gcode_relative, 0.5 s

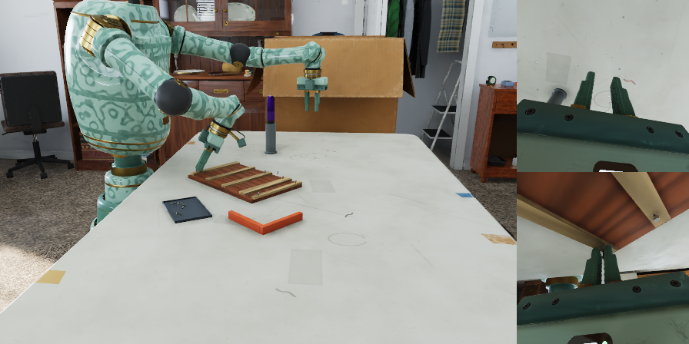R 305 -141 34, -47 -13 -87, 26 -96 0, 6. L 650 298 152, 0 0 -100, 97 -26 0, 26. Base. Camera 682 -1514 458, -13 94 -30, 99 13 -1

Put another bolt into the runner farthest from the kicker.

T1 G91 G1 X1.1 Y0.2 Z1.9 A0.0 B0.0 C0.0 S0.0
